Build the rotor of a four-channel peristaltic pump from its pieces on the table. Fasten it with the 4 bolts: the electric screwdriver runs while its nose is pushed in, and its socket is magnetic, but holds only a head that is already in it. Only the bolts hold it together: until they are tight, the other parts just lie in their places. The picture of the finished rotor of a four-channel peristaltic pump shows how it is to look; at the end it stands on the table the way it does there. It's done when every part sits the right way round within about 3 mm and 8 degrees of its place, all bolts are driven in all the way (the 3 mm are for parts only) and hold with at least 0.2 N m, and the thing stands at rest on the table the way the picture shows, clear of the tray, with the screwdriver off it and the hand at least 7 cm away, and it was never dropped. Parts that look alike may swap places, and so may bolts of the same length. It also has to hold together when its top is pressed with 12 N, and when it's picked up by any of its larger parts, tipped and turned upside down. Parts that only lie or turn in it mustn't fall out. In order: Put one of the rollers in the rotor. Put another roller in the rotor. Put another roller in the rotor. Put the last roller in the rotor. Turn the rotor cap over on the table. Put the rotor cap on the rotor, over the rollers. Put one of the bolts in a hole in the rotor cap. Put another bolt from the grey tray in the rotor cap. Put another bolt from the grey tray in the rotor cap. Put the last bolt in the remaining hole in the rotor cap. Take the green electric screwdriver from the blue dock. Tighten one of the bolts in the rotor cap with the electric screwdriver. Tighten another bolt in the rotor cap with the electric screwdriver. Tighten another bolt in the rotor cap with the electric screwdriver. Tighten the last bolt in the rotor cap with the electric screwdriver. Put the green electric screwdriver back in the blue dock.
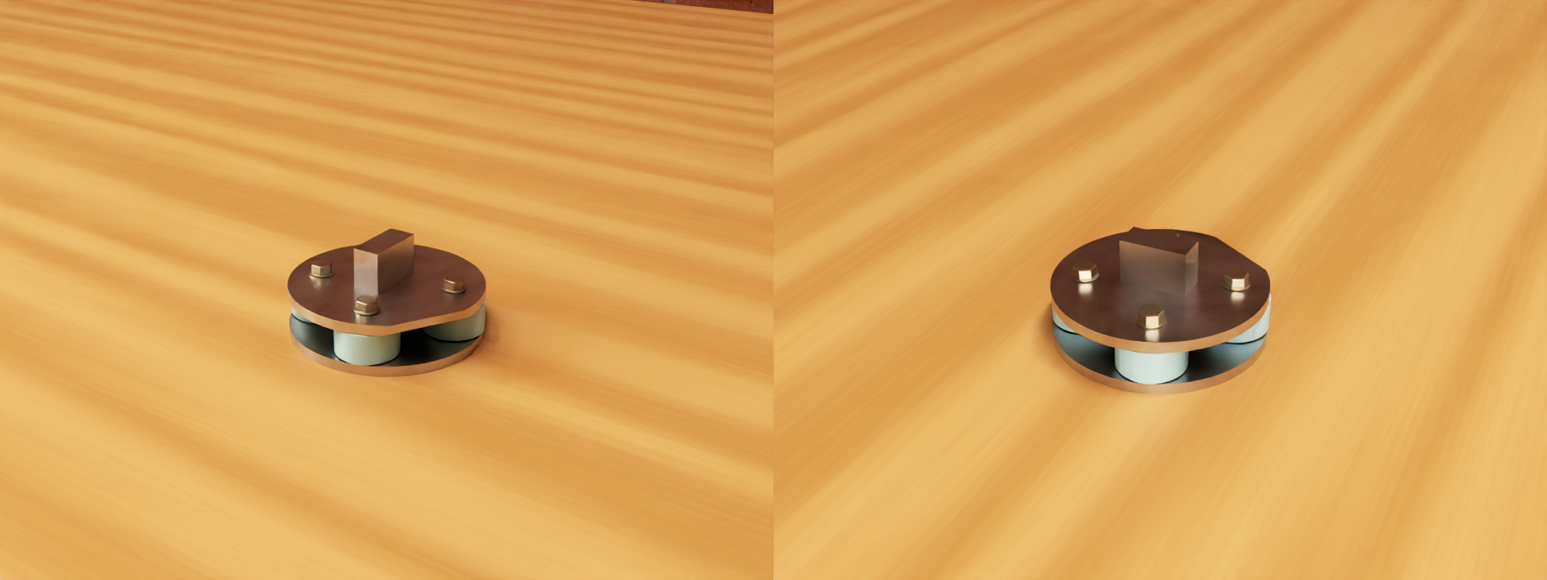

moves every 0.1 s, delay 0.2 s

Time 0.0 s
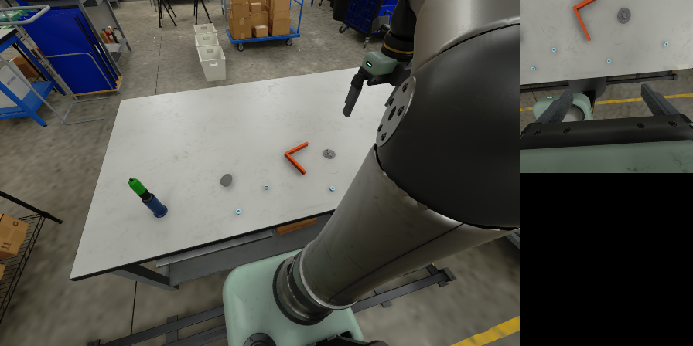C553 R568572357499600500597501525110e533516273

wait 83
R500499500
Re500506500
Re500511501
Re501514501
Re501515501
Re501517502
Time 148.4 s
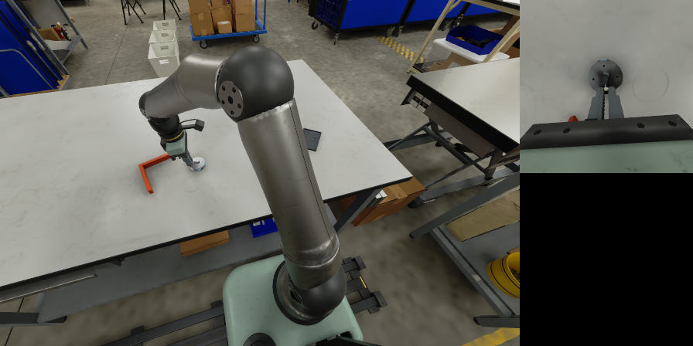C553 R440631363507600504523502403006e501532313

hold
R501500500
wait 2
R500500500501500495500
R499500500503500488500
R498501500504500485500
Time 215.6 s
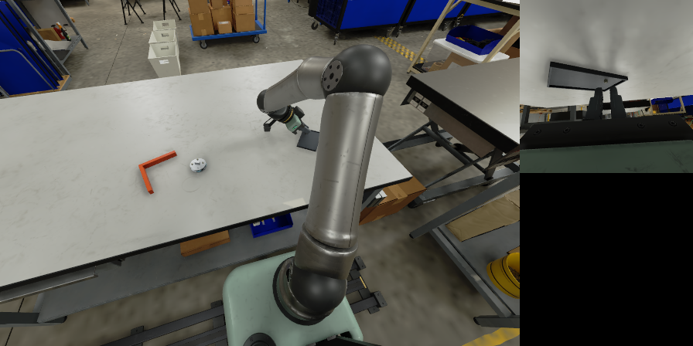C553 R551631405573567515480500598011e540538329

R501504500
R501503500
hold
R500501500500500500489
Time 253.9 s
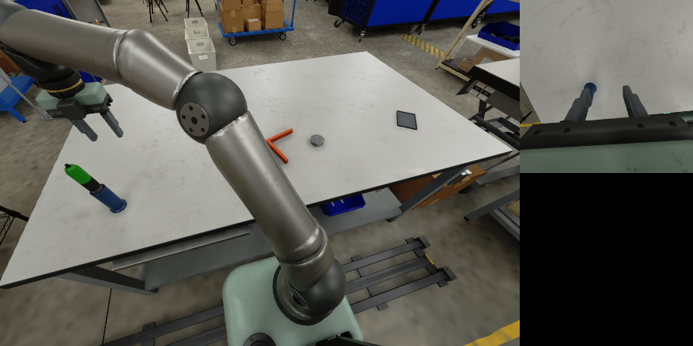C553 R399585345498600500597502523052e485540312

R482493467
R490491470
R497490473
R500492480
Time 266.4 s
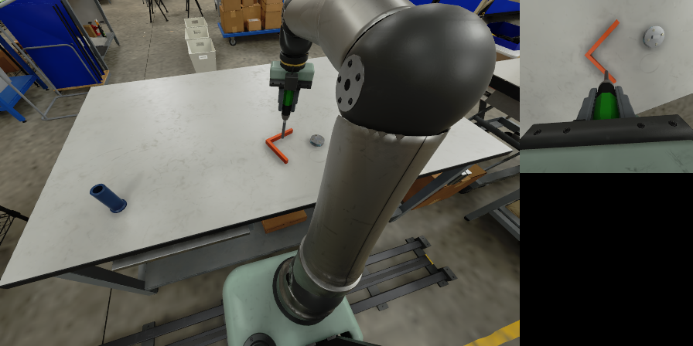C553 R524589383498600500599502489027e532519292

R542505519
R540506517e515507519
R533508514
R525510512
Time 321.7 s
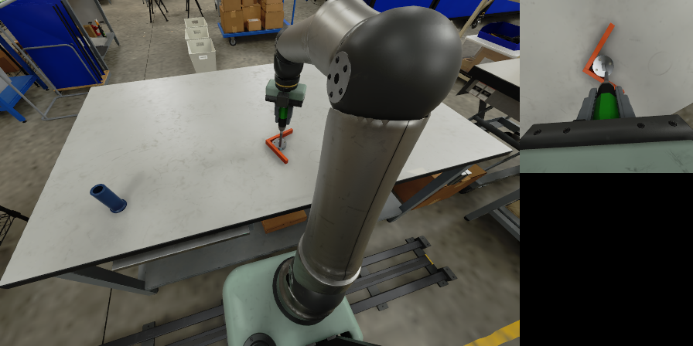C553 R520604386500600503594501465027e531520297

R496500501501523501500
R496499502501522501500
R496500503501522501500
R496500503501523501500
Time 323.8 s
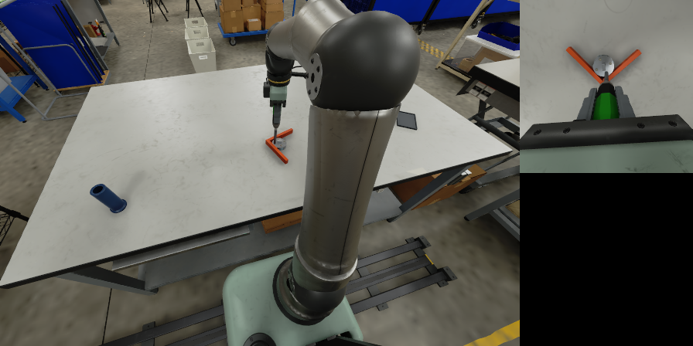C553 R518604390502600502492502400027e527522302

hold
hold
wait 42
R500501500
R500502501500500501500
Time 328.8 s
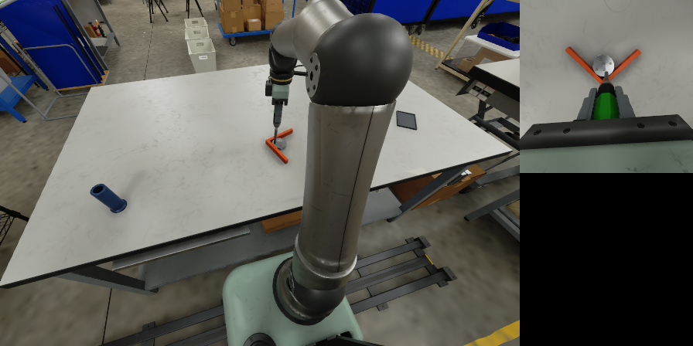C553 R519604391498600496492496400027e527523305

R509508514486500512500
R508508514486500512500
R505502510492498508500
R500496505500495503500
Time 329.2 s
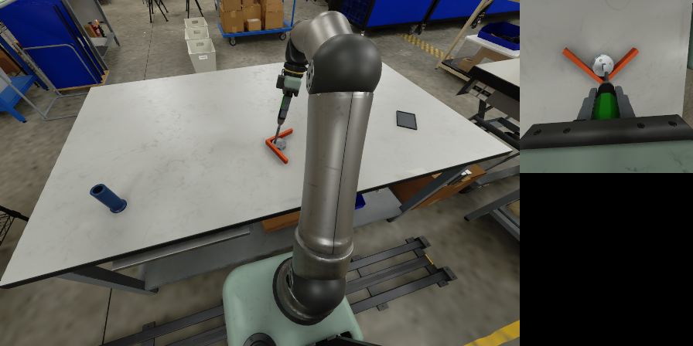C553 R523606397480594473495472404027e532532323

R496490501507489499500
R495489499511482498500
R495489497512478498500
R497489497512478499500
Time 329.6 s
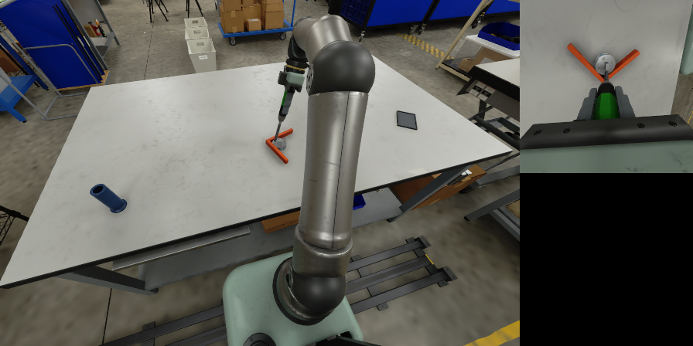C553 R523604400481594472508473404027e533536328

R498491497512477500500
R499492496511476501500
R499494498509475500500
R498497501506474499500
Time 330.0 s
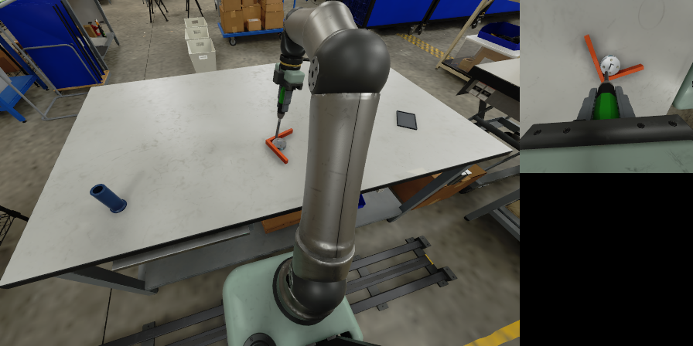C553 R521600399490598486541491409027e532530319

R496499501504474498500
R497499500504473498500e503497495
R498499499505473499500
R499499499505473500500
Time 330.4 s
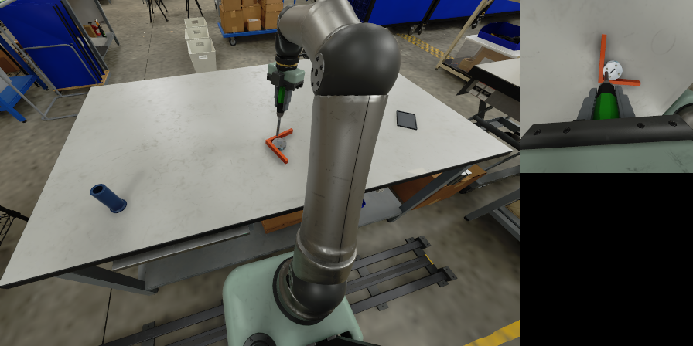C553 R520599399496600492573497432027e531527314

R499499499504473500500
R500500499504473500500
R501500499504475501500
R501499499504478501500
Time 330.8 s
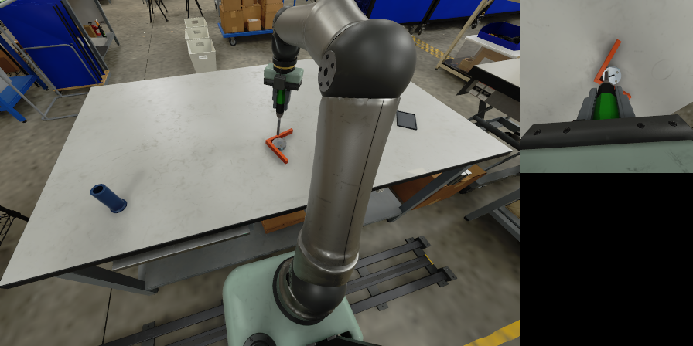C553 R519599399499600498595500468027e533525311

R501499499502486501500
R501500500501495500500
hold
R500499500500500500500
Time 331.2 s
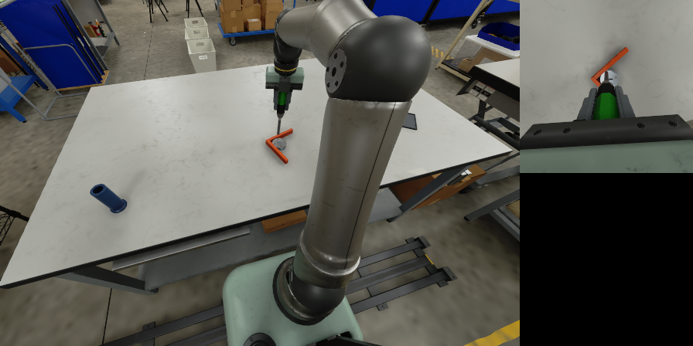C553 R519599398498600502600502495027e534524307

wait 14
R500500499
R499503496
R499506494499500500500
R499506494
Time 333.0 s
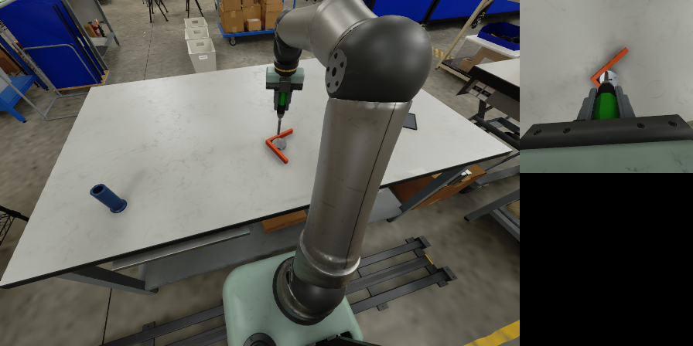C553 R519599398498600503600502495027e534524307

R499505496
R500503497
R500502499
R501502500
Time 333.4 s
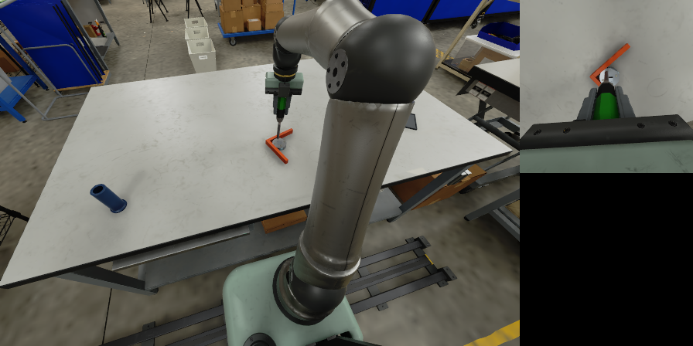C553 R519602396498600502600502495027e534523306

R500502500
R500503500
R500504500
R500505500
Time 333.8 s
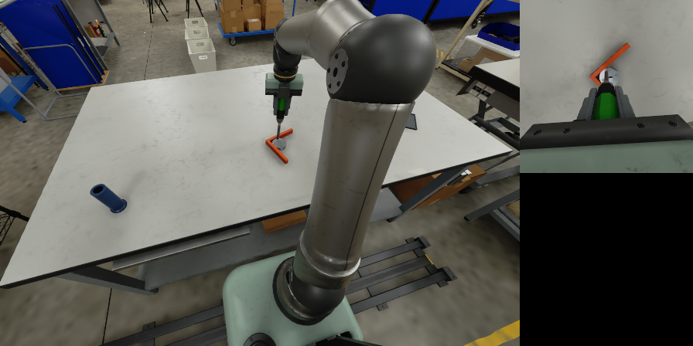C553 R519602395498600502600502495027e534523306

hold
R500504500
hold
hold
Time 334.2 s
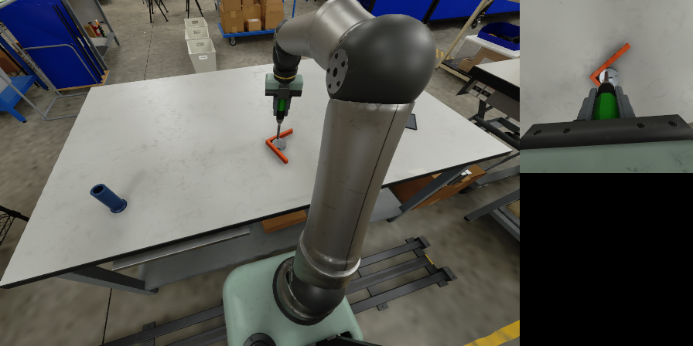C553 R519603396498600502600502495027e534523306

R500504499
R500505498
R500506498
hold
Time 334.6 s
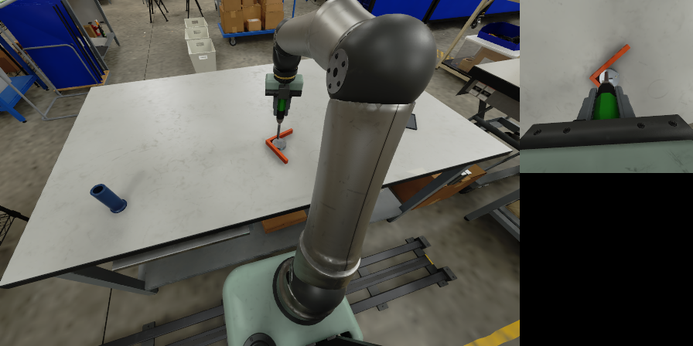C553 R519603396498600503600502495027e534523306

hold
hold
hold
hold
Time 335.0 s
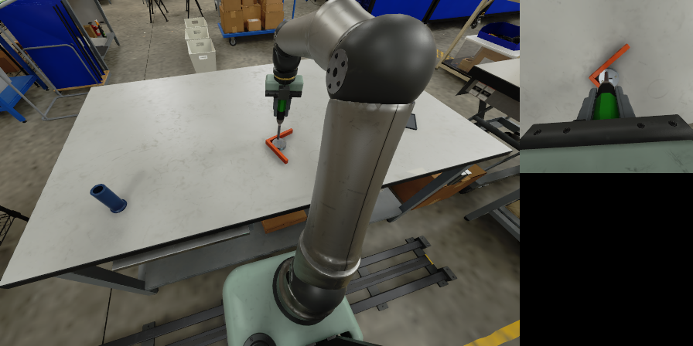C553 R519603396499600503600502495027e534523306

hold
hold
hold
R500501499
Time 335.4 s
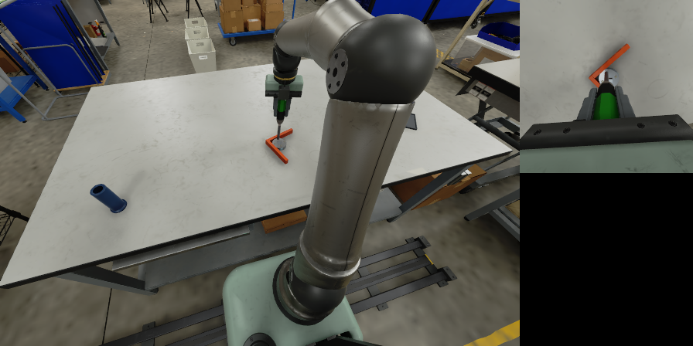C553 R519604396499600503600502495027e534523306

R500499499
hold
hold
hold
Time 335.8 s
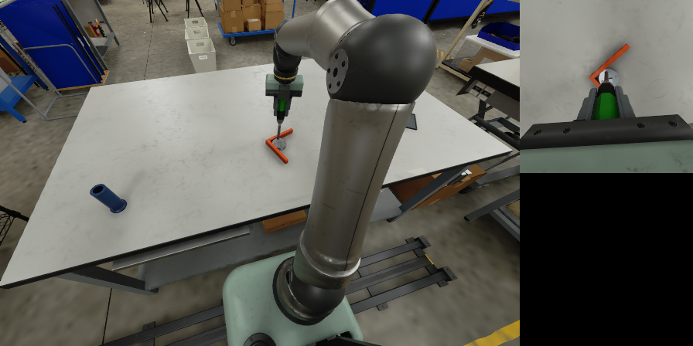C553 R519603396498600503600502495027e534523306

hold
hold
hold
hold
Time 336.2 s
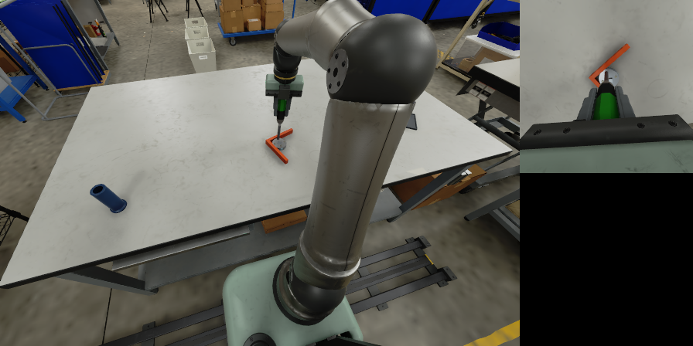C553 R519603396498600503600502495027e534523306

hold
hold
hold
hold
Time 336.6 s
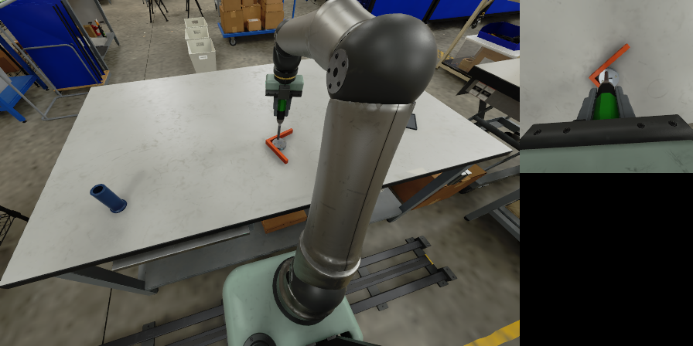C553 R519603396498600503600502495027e534523306

hold
hold
hold
hold
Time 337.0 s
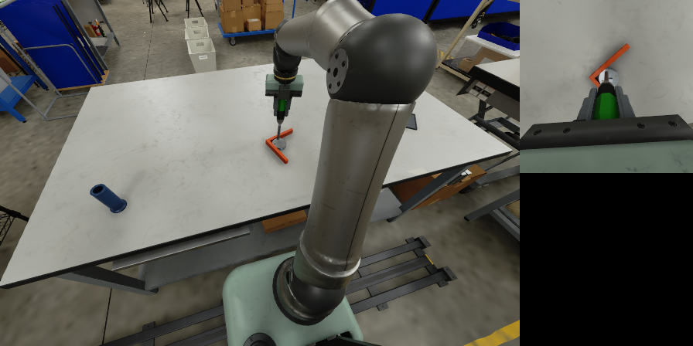C553 R519603396498600503600502495027e534523306

hold
hold
hold
hold
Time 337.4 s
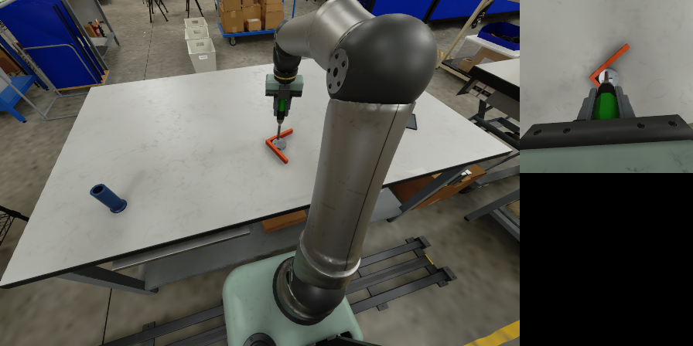C553 R519603396498600503600502495027e534523306

hold
hold
hold
hold
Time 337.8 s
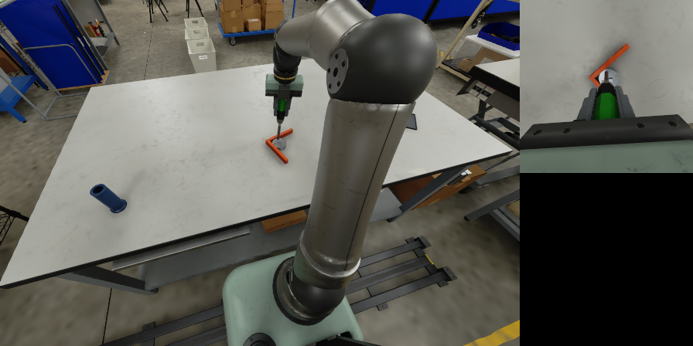C553 R519603396498600503600502495027e534523306

hold
hold
hold
hold
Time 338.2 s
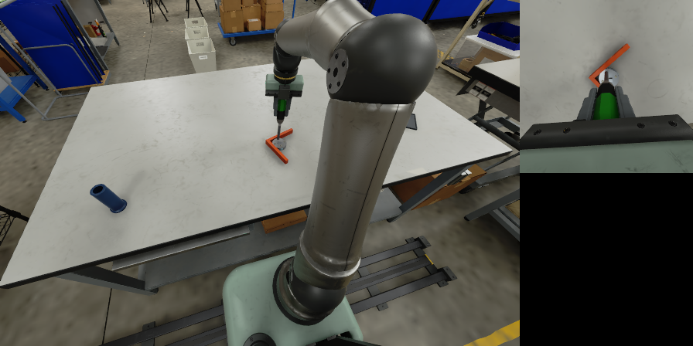C553 R519603396498600503600502495027e534523306

hold
hold
hold
hold
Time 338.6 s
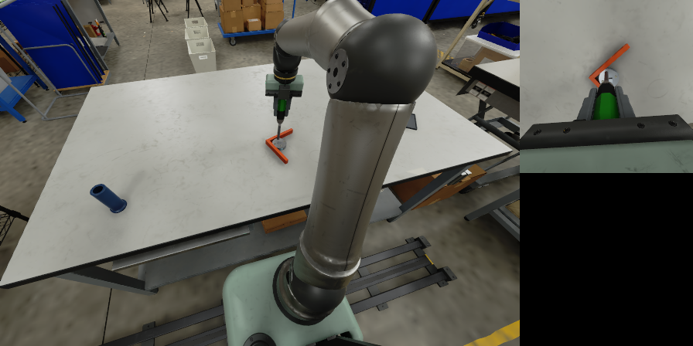C553 R519603396498600503600502495027e534523306

hold
hold
hold
hold
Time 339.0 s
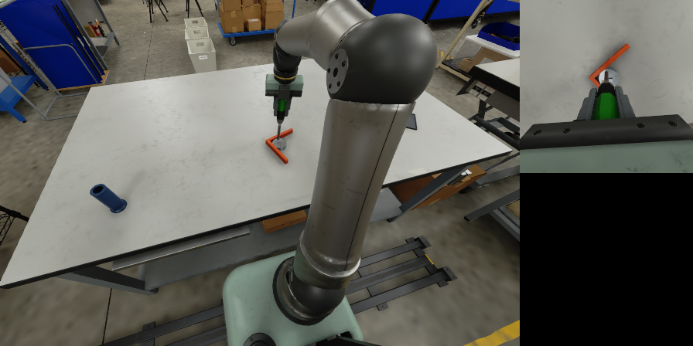C553 R519603396498600503600502495027e534523306

hold
hold
hold
hold
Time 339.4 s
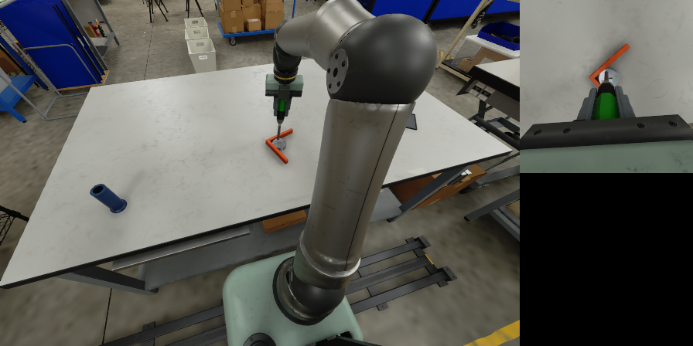C553 R519603396498600503600502495027e534523306

hold
hold
hold
hold
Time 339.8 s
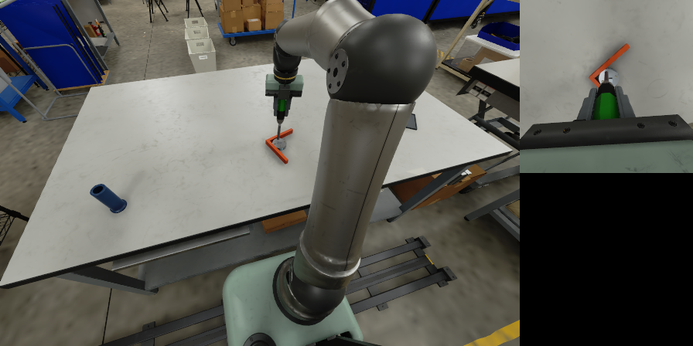C553 R519603396498600503600502495027e534523306

hold
hold
hold
hold
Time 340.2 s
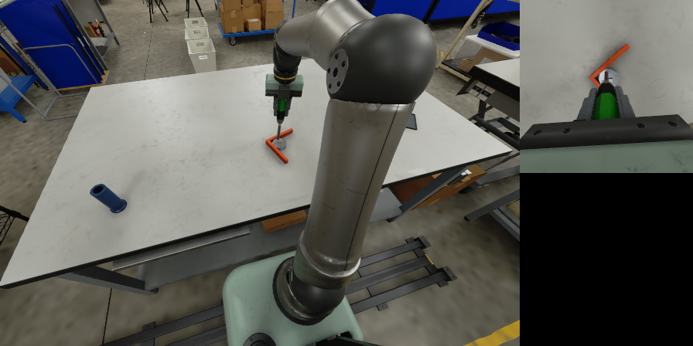C553 R519603396498600503600502495027e534523306

hold
R499502499
R499505499
R498509499
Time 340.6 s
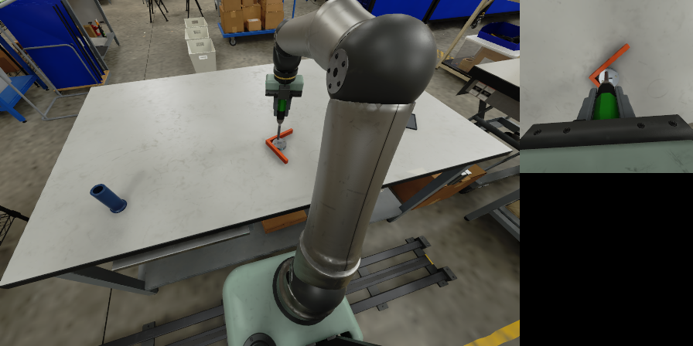C553 R519603396498600503600502495027e534523306

R498512499
R498514499
R497518499
R497521499
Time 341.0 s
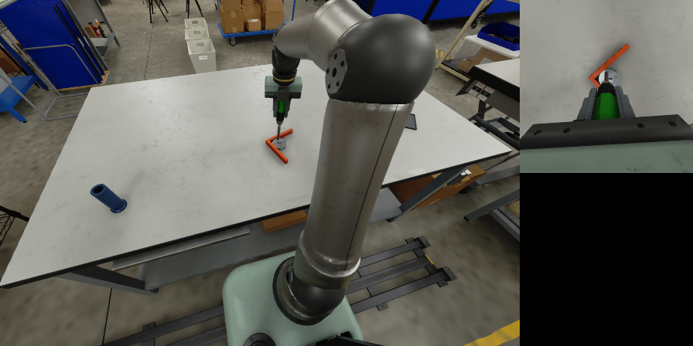C552 R519604396499600504600501495027e533523306

R497522499
R497522500
R497521500
hold
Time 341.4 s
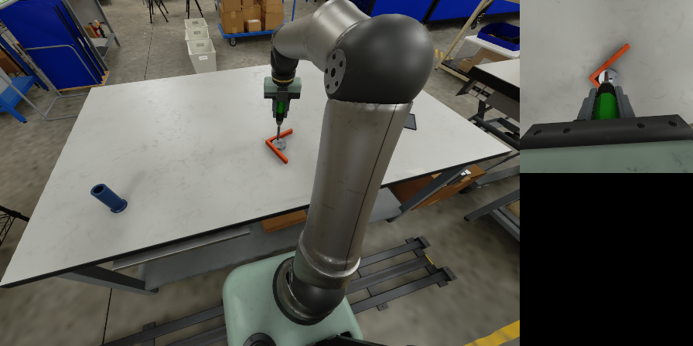C552 R518605396500600504600500495027e533523307

hold
hold
hold
hold
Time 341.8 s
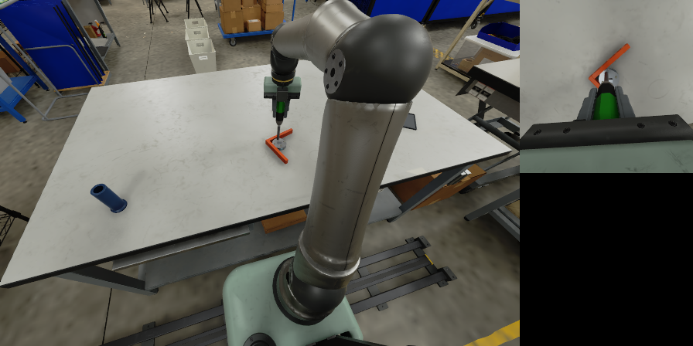C552 R518605396501600504600500495027e533523307

hold
hold
hold
hold
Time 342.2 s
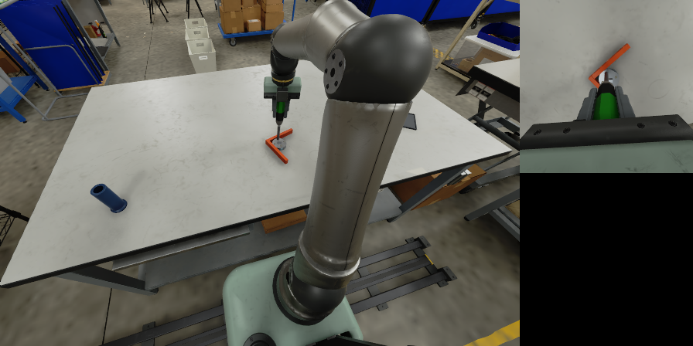C552 R518605396501600504600500495027e533523307

hold
hold
hold
hold
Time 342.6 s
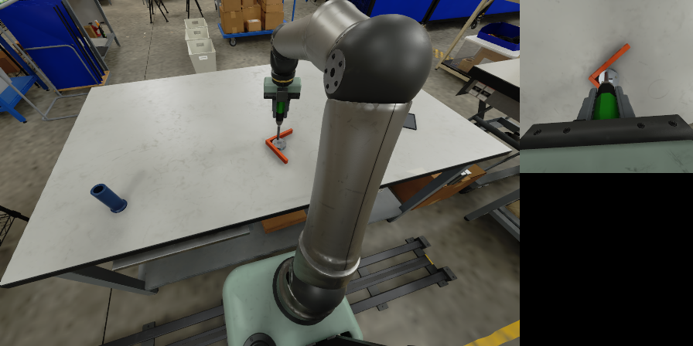C552 R518605396501600504600500495027e533523307

hold
hold
hold
hold
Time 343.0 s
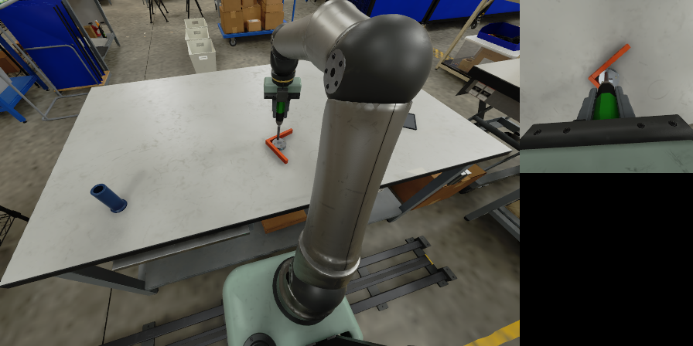C552 R518605396500600504600500495027e533523307

hold
hold
hold
R497519499
